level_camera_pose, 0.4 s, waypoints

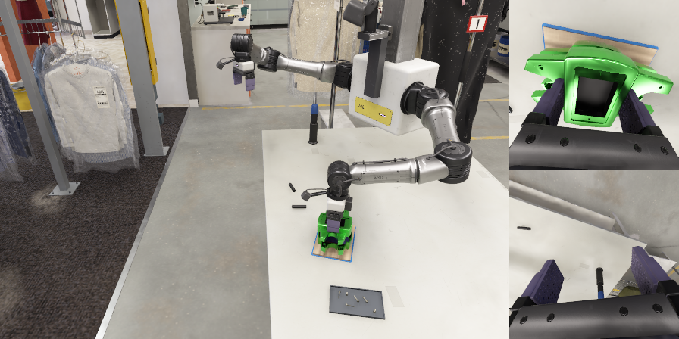R -61 513 1611, 0 100 0, -50 0 86, 94. L 242 792 1008, 0 100 -1, 30 1 95, 73. Base. Camera 878, -1 50 86, 100 3 0
R485628653500600500450500586094 L560698502500600499530501595073 B500500500

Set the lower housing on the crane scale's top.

L561702501500600499530501595065
